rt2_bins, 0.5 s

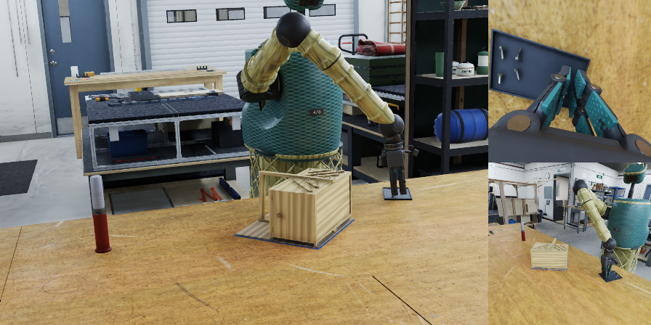R 600 146 34, 5 11 -99, 90 -43 0, 10. Base. Camera 2424 -895 626, -94 25 -22, 26 96 -5

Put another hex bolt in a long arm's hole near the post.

0 128 129 121 128 128 128 232 128 128 128
